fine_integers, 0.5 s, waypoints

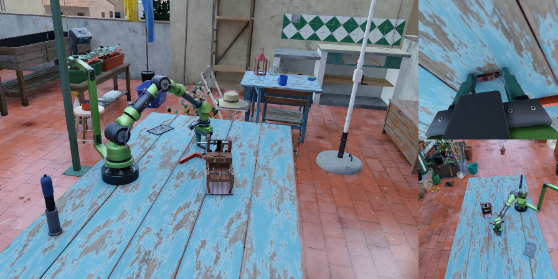R 506 68 16, 0 0 -100, 27 -96 0, 58. Camera -461 -1364 811, 53 75 -40, 83 -56 4
50641,6762,1564,-31110,-4337,14,5765

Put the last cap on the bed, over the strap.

50594,6544,1410,-31118,-3905,54,3537
